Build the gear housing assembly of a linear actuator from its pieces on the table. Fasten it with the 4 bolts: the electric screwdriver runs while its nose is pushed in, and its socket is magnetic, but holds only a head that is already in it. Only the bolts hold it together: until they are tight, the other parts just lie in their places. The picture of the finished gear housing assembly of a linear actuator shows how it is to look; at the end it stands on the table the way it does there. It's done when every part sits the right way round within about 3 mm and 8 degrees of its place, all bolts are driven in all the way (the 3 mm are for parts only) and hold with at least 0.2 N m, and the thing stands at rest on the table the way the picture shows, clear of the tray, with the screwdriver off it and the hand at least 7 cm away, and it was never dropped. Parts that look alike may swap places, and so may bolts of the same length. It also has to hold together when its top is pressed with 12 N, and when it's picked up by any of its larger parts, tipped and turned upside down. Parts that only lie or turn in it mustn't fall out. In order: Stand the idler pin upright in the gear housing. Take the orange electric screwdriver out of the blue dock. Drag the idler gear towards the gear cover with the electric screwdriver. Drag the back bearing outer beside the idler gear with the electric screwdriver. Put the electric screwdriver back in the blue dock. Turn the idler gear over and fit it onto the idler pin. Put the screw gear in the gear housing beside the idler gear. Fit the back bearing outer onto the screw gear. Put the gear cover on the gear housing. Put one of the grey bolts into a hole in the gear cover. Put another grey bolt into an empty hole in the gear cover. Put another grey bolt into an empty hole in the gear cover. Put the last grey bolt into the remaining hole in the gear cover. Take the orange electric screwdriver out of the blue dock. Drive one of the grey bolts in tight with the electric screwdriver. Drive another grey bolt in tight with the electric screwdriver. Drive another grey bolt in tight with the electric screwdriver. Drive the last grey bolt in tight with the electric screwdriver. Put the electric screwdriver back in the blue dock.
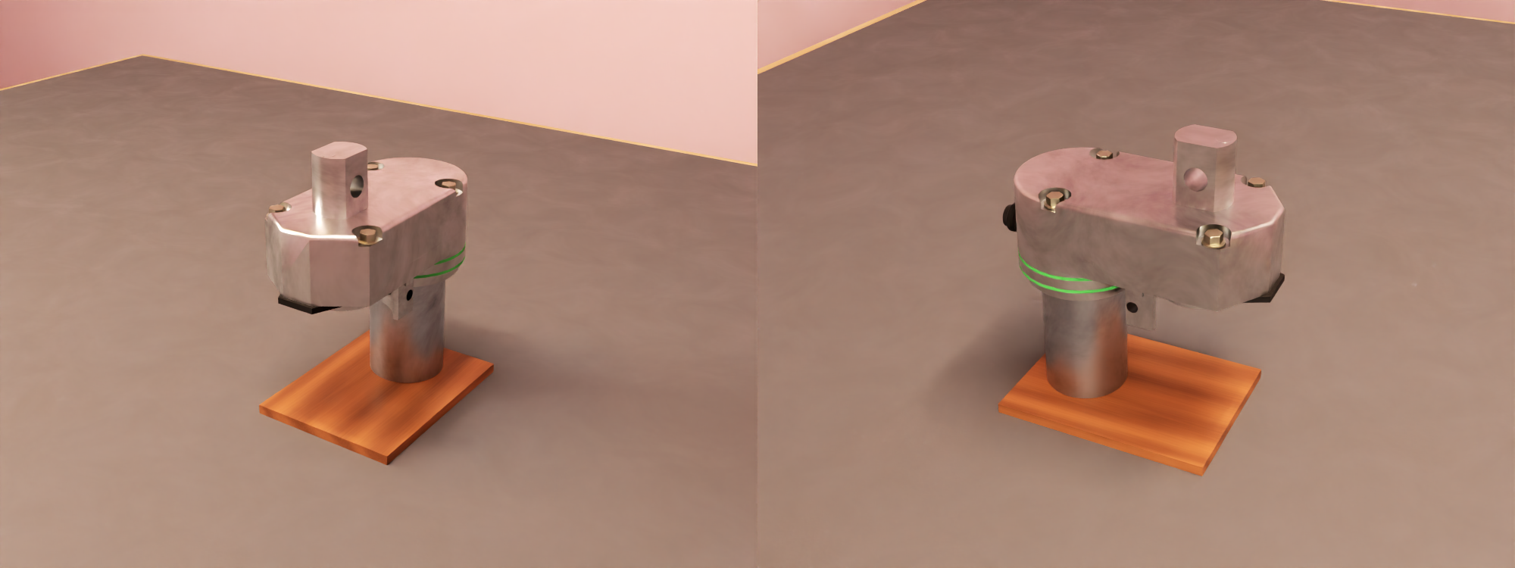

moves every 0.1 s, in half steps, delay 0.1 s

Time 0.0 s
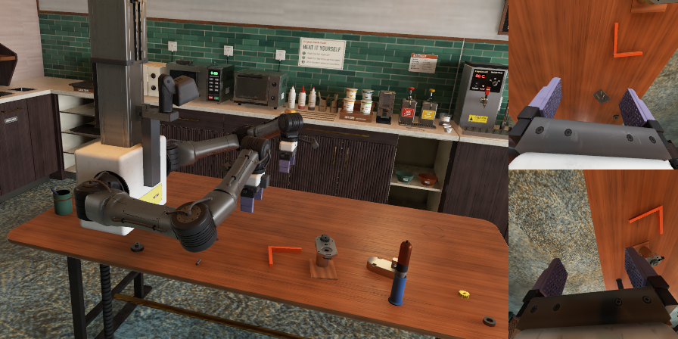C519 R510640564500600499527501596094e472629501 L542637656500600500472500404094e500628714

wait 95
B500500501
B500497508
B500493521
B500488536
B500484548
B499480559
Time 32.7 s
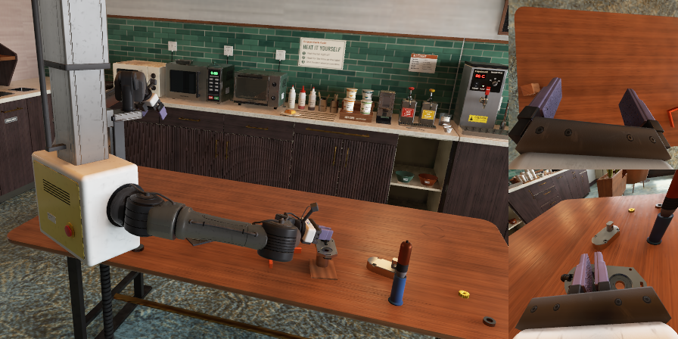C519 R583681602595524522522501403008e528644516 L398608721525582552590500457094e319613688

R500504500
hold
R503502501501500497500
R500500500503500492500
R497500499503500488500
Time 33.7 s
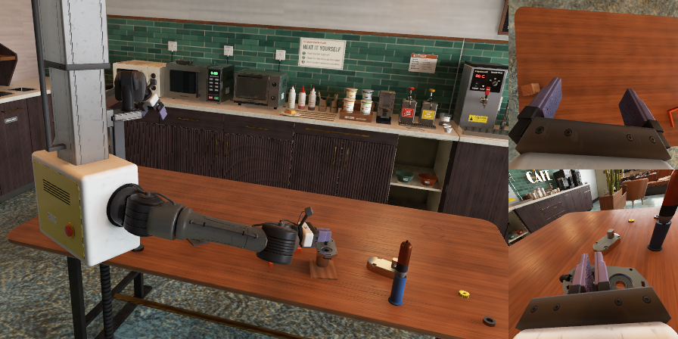C519 R582682602597508523523501403008e527647517 L397608721525582552590500457094e319613688

R495504498503500486500
R497504497
R499504498501500497500
R499506498
hold
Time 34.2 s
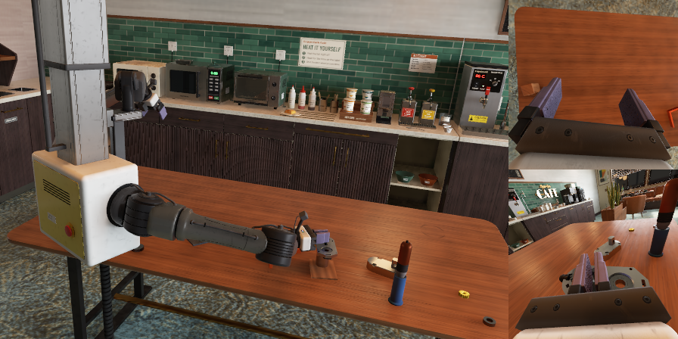C519 R581683602597497523523501403008e527650518 L398608721525582552590500457094e319613688

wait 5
R500502500500500500510
hold
hold
hold
hold
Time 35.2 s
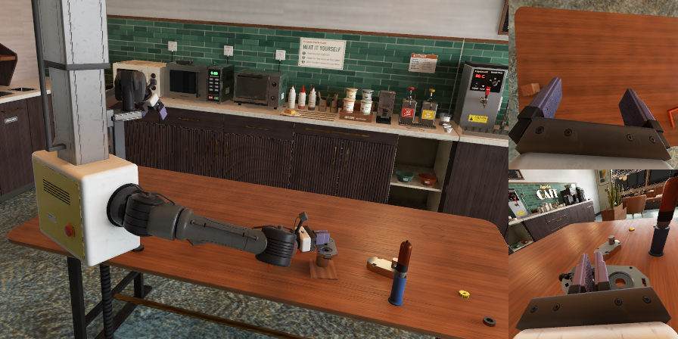C519 R581684602597497523523501403013e527650518 L398608721525582552590500457094e319613688

R500498500
R500498500
hold
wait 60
R500496500
R500486500e500488500
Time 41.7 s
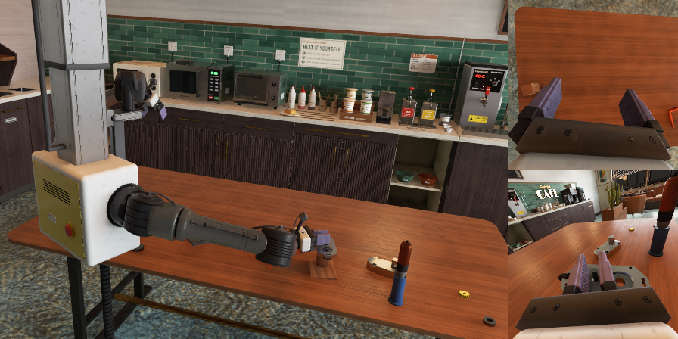C519 R581684602597497523523501403018e527650518 L398608721525582552590500457094e319613688

R500480500
R500480500
R500488500
hold
hold
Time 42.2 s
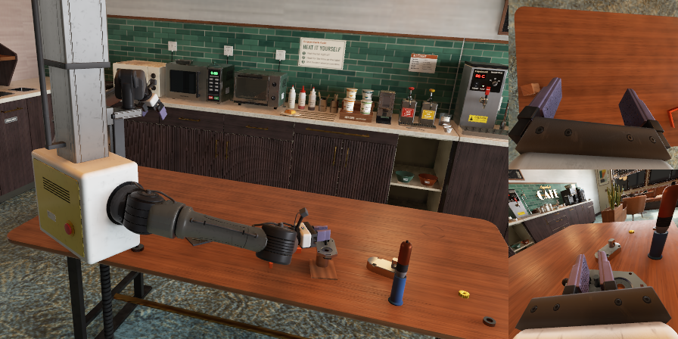C519 R581679602597497523523501403018e527648517 L397608721525582552590500457094e318613688

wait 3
R500496500 L500498500
R500486500e501486502 L500488500
R500472500e501470502 L500472500e502474499
R500456500e501454502 L500456500e502458499
R500448500e500446500 L500446500e500446500
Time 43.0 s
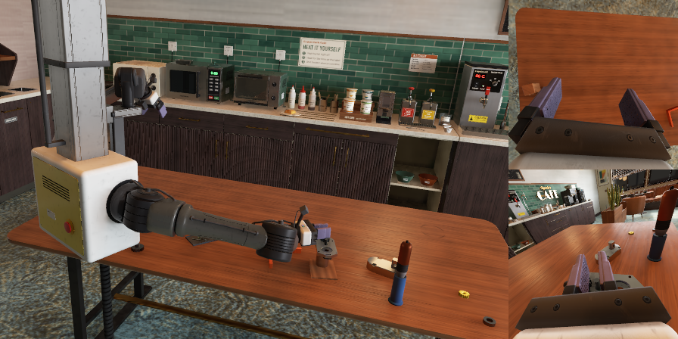C519 R581676601597497523523501403018e527644517 L397605721525582552590500457094e319610688

R500440500e500440500 L500440500e500438500
R500438500e498438501 L500440500e499438503
R500442500e498440501 L500442500e499442503
R502450499e496450502 L500450500e498448505
R500464500e496464502 L500462500e498460505
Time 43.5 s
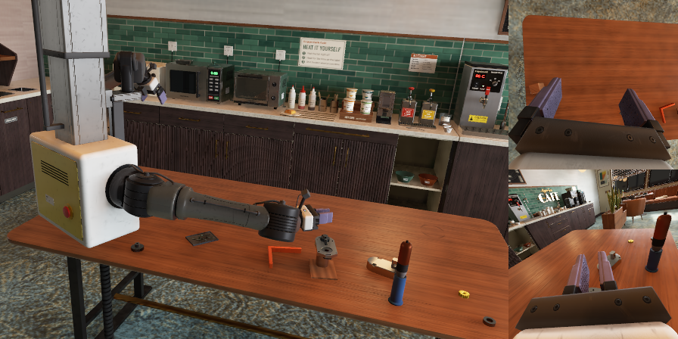C519 R581661601597497523523501403018e528629517 L398590721525582552590500457094e319595688

R500480500 L500480500
hold
hold
hold
hold
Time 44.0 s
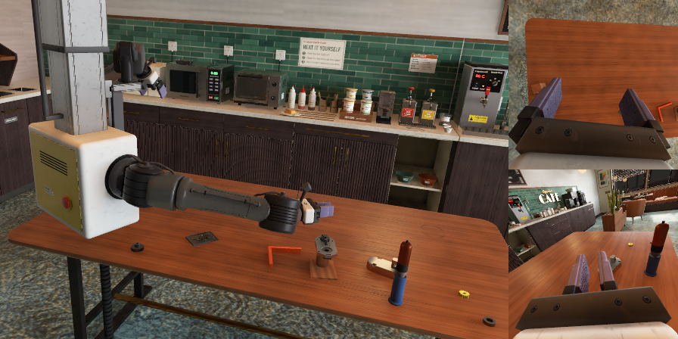C519 R581656601597497523523501403018e527624517 L398585721525582552590500457094e319590688

R500500500
hold
B502501500
B509505500
B519509500
B530514500
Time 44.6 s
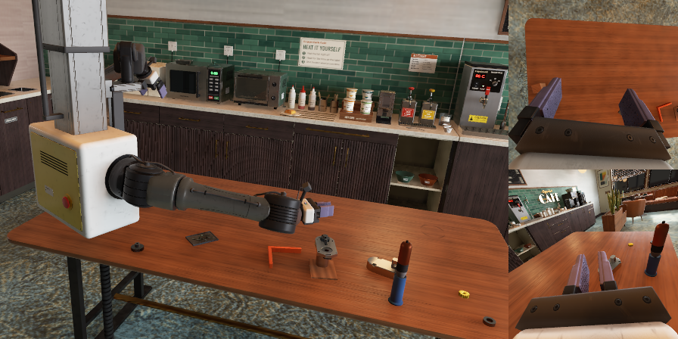C519 R581656602597497523523501403018e528624518 L398585722525582552590500457094e319590689

B540518500
B548522499
B554525499
B558527500
B561528500
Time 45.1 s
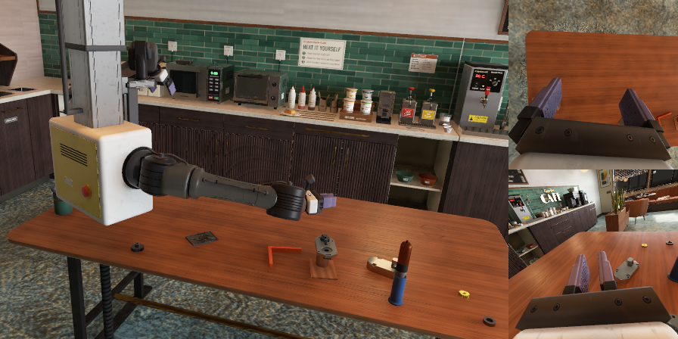C519 R588656625597497523523501403018e534624541 L404585745525582552590500457094e326590712

B562528500
B561528499
B558527500
B554525500
B547522500
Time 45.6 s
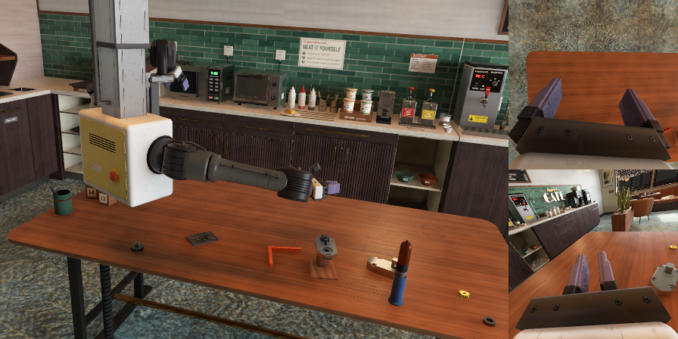C519 R597656660597497523523501403018e543624575 L414584780525582552590500457094e335590747

L499502498 B540518499
B531514499
B521510500
B511505500
hold
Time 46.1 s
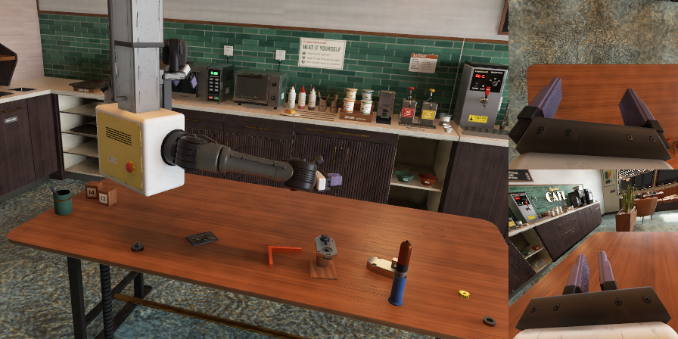C519 R603656681597497522523501403018e549624595 L420584801525582552590500456094e341590767

hold
hold
hold
hold
hold
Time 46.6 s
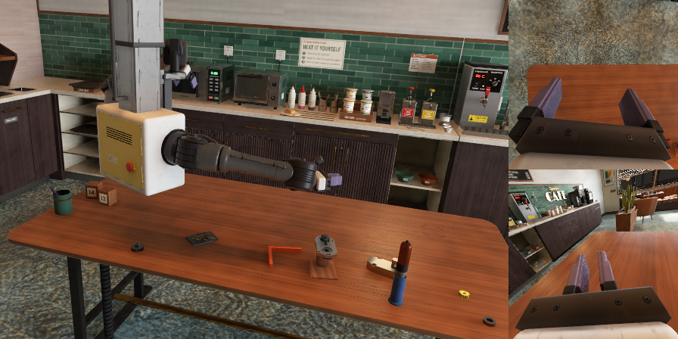C519 R603656681597497522523501403018e549624596 L420585801525582552590500456094e342590768

hold
hold
hold
hold
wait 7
R512492503494496496500
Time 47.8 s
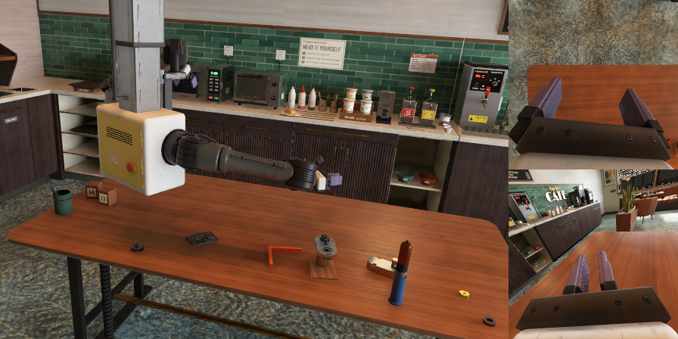C519 R603656681597497523523501403018e549624596 L420584801525582552590500456094e342590768

R528482510485490491505
R549470512476482484500
R563460515466476477507
R565460509457474475500
R563464506454476474507
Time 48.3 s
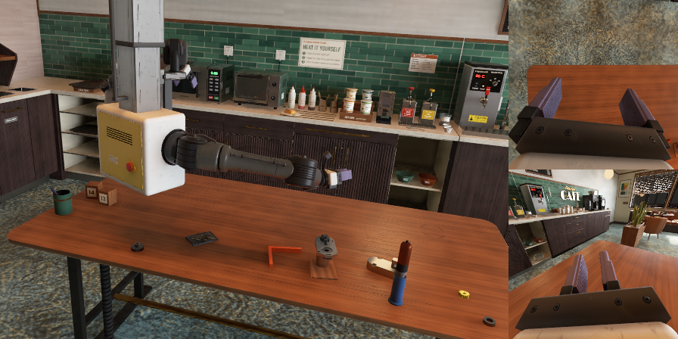C519 R614649684592490537534478409025e550621595 L420584801525582552590500456094e342590768

R561470496452478475500
R556474489451480477505
R553478482449482478500e498472486
R553484475448484479505 Le500500500
R551494467446486480500e499478487
